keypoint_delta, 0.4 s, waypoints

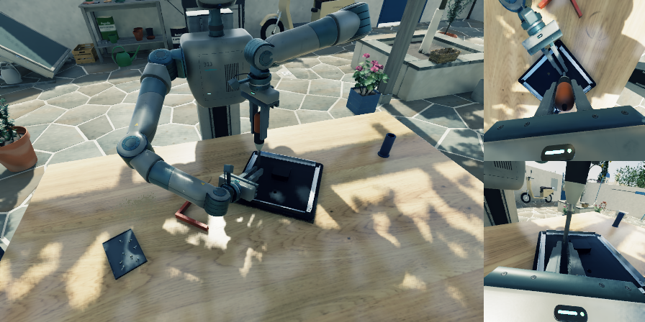R 42 663 726, 50 28 82, 85 0 -52, 14. L 45 496 735, 1 100 1, -60 0 80, 36. Base. Camera 743, -2 64 76, 100 3 0

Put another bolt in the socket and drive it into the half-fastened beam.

R497501497505499497497499502 L500499500522499471478499528 B500500500
